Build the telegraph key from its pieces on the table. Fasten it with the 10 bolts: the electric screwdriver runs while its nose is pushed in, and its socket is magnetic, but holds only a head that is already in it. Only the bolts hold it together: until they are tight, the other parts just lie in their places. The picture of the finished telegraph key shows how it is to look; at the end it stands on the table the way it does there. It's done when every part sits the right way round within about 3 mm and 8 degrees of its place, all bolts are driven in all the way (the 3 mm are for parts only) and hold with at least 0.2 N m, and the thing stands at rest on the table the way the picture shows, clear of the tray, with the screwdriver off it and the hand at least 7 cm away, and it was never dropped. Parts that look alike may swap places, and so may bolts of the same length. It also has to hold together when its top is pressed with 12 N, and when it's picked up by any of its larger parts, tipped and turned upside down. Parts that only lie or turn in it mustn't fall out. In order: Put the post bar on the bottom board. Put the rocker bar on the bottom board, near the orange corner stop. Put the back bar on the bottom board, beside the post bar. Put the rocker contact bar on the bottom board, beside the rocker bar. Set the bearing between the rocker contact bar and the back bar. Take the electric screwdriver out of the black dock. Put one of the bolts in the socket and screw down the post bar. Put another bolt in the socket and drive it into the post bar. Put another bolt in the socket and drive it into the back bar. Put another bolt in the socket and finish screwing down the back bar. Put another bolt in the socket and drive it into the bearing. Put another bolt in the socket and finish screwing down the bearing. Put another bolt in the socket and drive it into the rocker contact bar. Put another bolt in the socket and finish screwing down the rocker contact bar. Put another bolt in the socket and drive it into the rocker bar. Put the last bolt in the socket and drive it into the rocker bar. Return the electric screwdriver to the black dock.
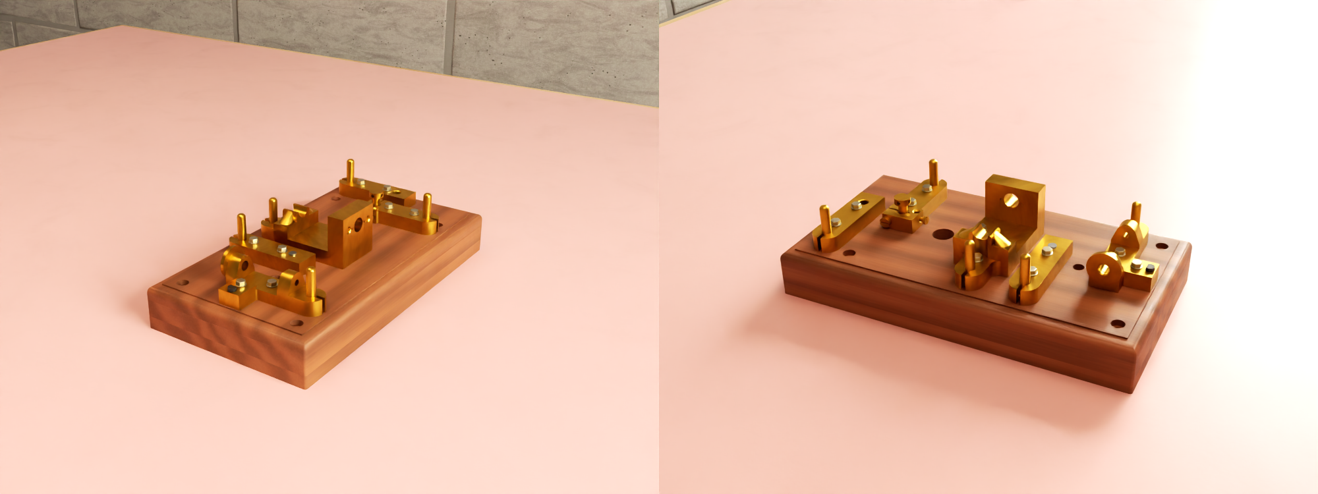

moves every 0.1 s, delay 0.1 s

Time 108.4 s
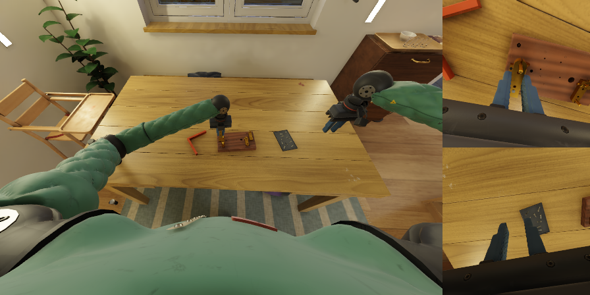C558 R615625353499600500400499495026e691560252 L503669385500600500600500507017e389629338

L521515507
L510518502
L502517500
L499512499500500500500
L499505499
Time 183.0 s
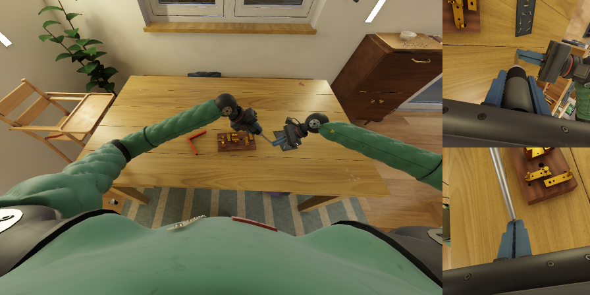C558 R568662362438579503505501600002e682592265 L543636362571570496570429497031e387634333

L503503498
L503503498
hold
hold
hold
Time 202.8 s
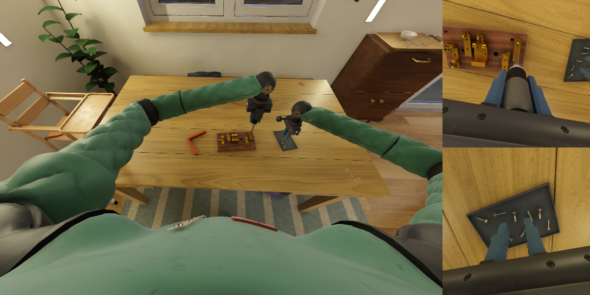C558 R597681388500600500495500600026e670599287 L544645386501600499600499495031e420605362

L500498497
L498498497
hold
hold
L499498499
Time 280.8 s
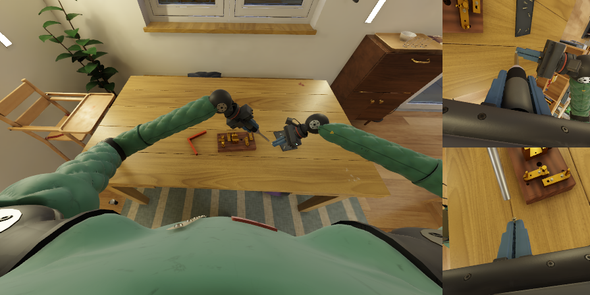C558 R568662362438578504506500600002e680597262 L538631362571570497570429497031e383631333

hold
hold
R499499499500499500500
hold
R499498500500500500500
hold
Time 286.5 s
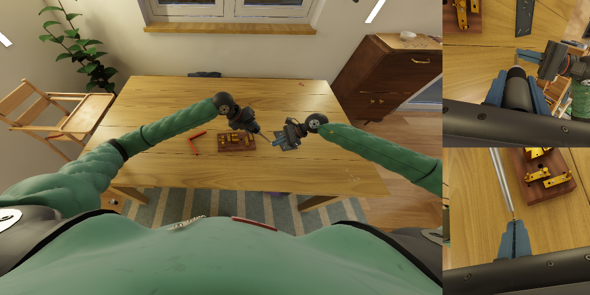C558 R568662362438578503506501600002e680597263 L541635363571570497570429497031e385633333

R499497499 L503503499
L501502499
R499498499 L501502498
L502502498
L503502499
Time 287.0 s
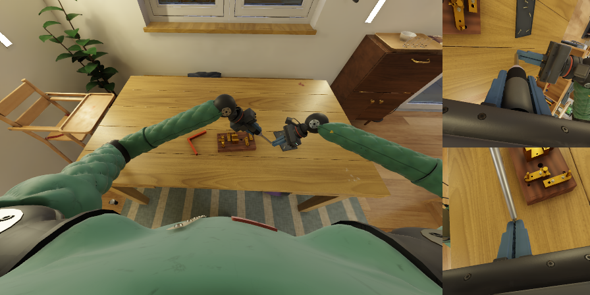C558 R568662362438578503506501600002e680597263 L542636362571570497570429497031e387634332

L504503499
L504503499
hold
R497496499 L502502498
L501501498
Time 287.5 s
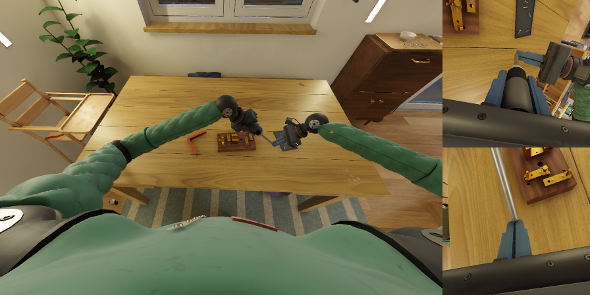C558 R568662362438579503506501600001e680597263 L543637363572570497570428497031e387634332

L500500499
L499499499
hold
L499499499
hold
hold
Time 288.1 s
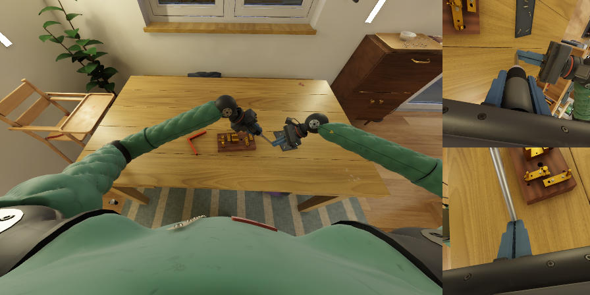C558 R568662362438578503506501600002e680597263 L543637363572570497570428497031e387634332

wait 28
R498497499500500500515
R498497499500500500511 L499499498
L499498498
L498497499
hold
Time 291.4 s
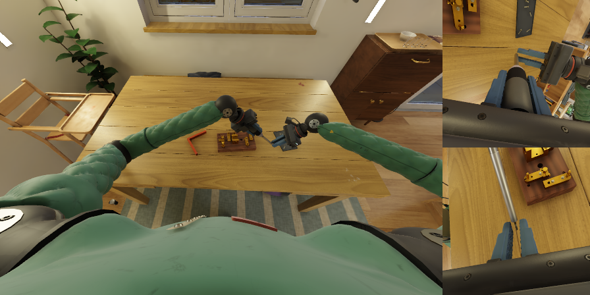C558 R568662362438578503506501600013e680597263 L543637362571570497570429497031e387634332

hold
hold
hold
hold
hold
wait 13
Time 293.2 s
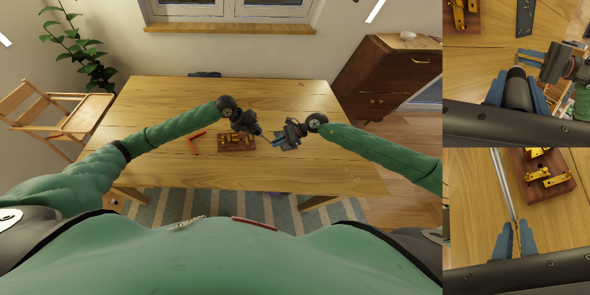C558 R568662362438578503506501600013e680597263 L543637362571570497570429497031e387634332

hold
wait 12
R501496499 L497495499
R505491499 L492490499500500500500
R513489503500502498505 L489488504500500508500
R522492510500506493500 L488490512501500521500
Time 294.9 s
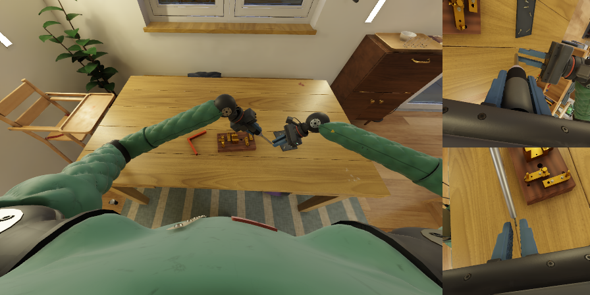C558 R571659363439579504507501600013e681595262 L540635363568573497573432497031e386631334

R530501519499511488500 L492493520502501533500e536451556
R533512526497515483500 L497497522501500539500
R535519531496517480503 L498498522501500539500
R536520532494518479500 L498501519502500533500e550455539
R536519530493519479503 L497505513502500523500e534463527
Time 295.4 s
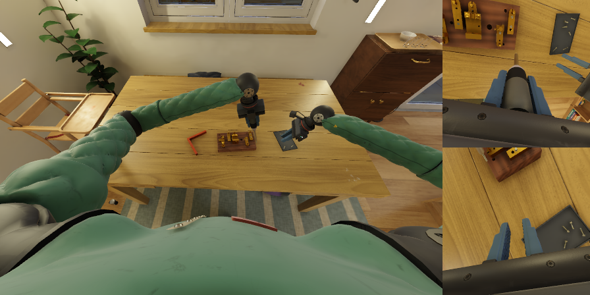C558 R587665374463592510530501595021e679595268 L538635373516599499599484495030e409606360

R535516529492519479500 L496508505501500511500
R532517525491518481500 L496507500
R527520521492515484500 L498503499
R520522515494510489500
R510519507497505494500
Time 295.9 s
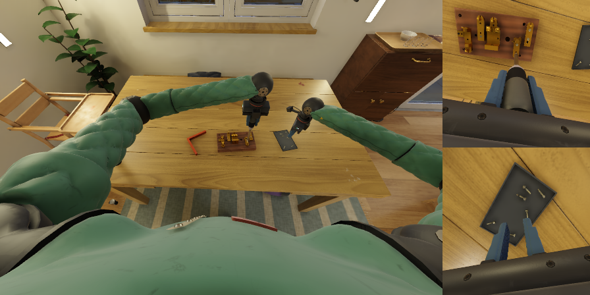C558 R606677388497600500559501581024e672601281 L538639375501600500600499495031e413602362

R503513501499501498505 L500498498
R500505498500500499500
hold
R499498499
hold
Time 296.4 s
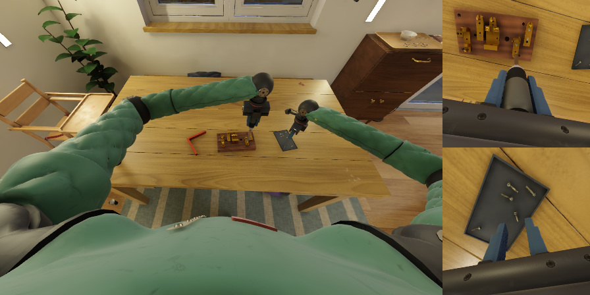C558 R606681389500600499560501580029e671603282 L538639375501600500600499495031e413602362

hold
hold
R499498499500500500503
hold
R499498499
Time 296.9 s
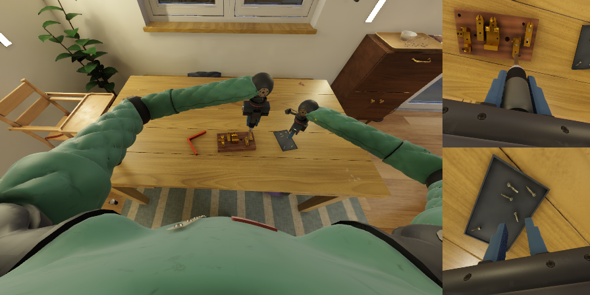C558 R606681389499600499560501580032e671603282 L538639375501600500600499495031e413602362

R499498499501500500494
hold
hold
hold
hold
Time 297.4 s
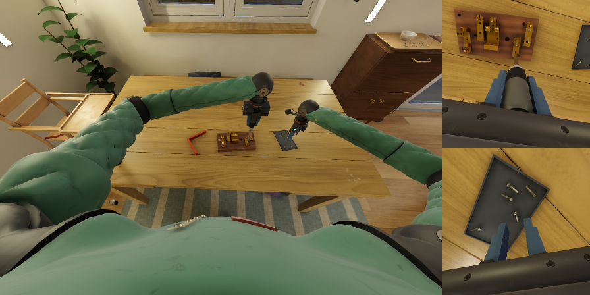C558 R606681389499600500560500580026e671603282 L538639375501600500600499495031e413602362

hold
hold
hold
hold
hold
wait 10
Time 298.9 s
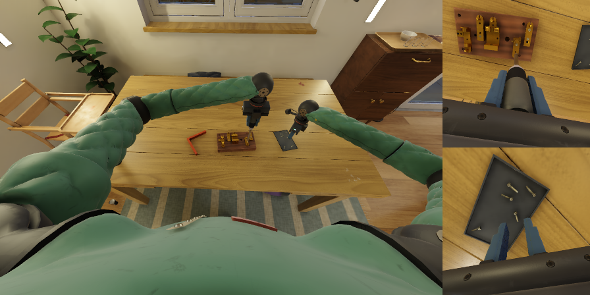C558 R606681389499600500560500580026e671603282 L538639375501600500600499495031e413602362

hold
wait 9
L499499499
L498501500
L498502499
L498503499
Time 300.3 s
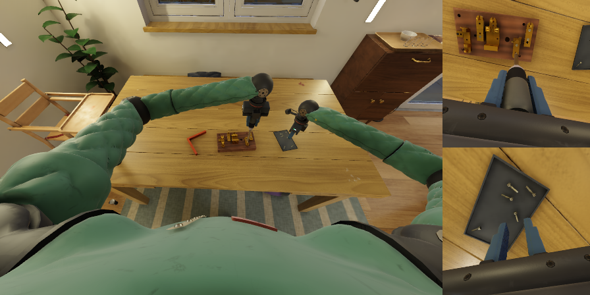C558 R606681389499600500560500580026e671603282 L537640375501600500600499495031e412603362

L499503499
L499504499
L499504498
L498505499
L498505499
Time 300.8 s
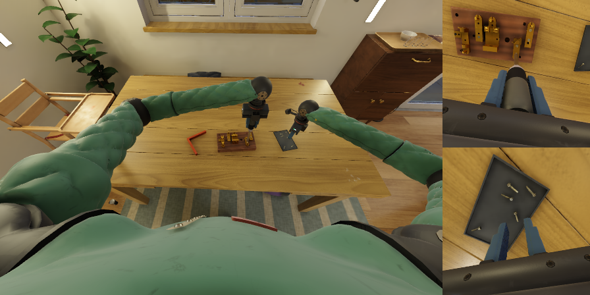C558 R606681389499600500560500580026e671603282 L537644375501600500600499495031e412604361

L499504499
L499501499
hold
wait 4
L500499498
hold
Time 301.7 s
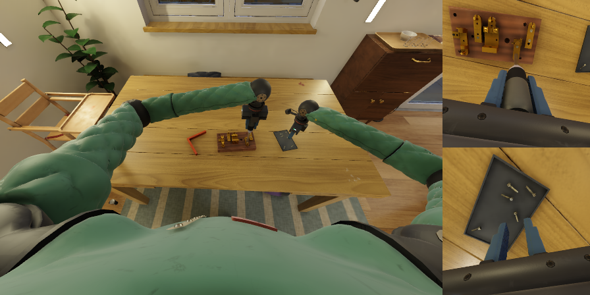C558 R606681389499600500560500580026e671603282 L537645375501600500600499495031e412605361

L500499498
L500499498
L500499499
L500499500
L499499501
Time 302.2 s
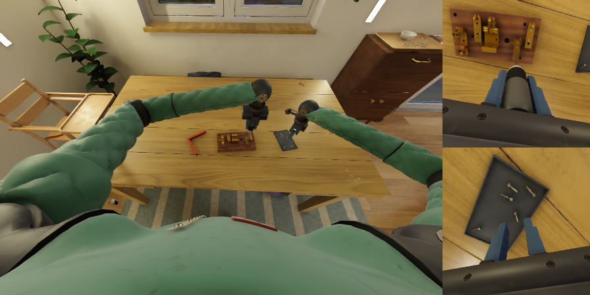C558 R606681389499600500560500580026e671603282 L538645375501600500600499495031e413605361

L498499500
L497499499
L497499498
L498499498
L499499498
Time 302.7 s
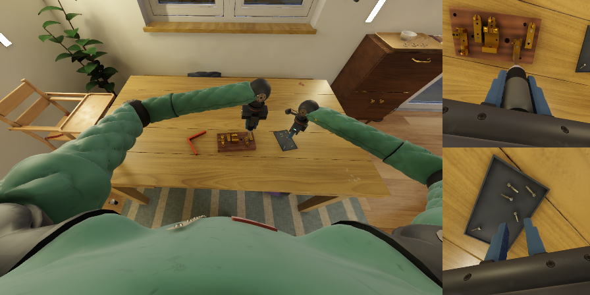C558 R606681389499600500560500580026e671603282 L537645375502600500600498495031e411605360

hold
L500499499
hold
hold
L499499499
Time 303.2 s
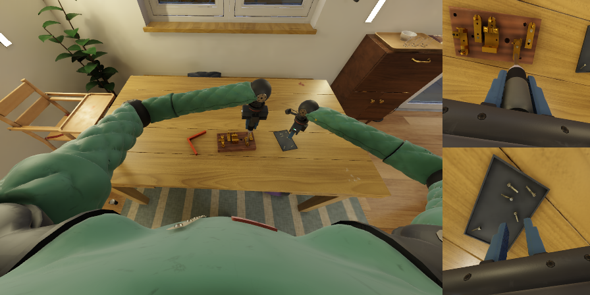C558 R606681389499600500560500580026e671603282 L537645375501600500600499495031e412605361

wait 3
L499500499
L499501499
L499502499
hold
L499502498
hold
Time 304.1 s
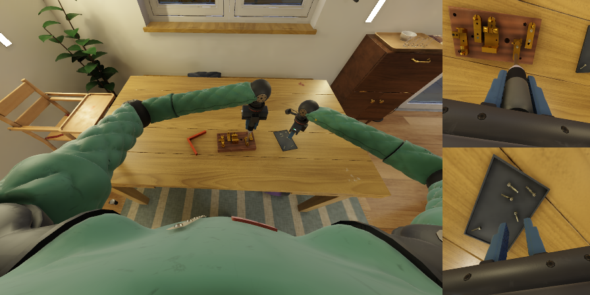C558 R607681389499600500560500580026e671603282 L537645376501600500600499495031e412605361

hold
L498502499
hold
hold
L499502498
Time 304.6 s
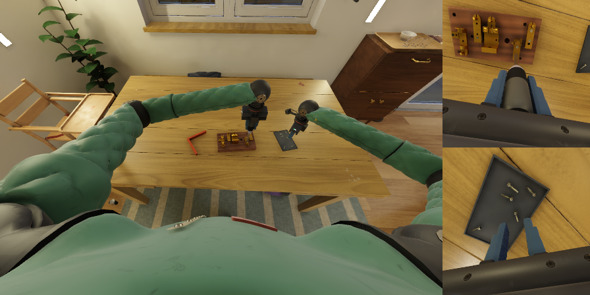C558 R607681389499600500560500580026e671603282 L537645376502600501600498495031e412606360

hold
L499502499
hold
hold
hold
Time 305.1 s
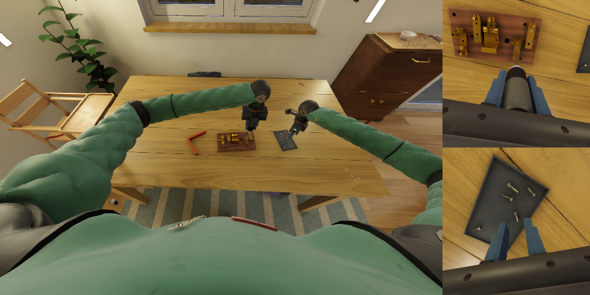C558 R607681389499600500560500580026e671603282 L537646376501600500600499495031e412606360

hold
hold
Le511535484
hold
L499504498
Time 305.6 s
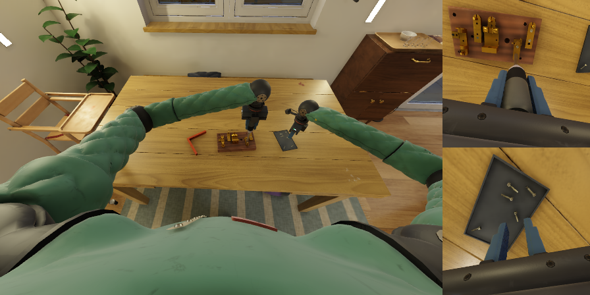C558 R606681389499600500560500580026e671603282 L537645376502600500600498495031e414614356

L499502499
L499502498
hold
L499503498
hold
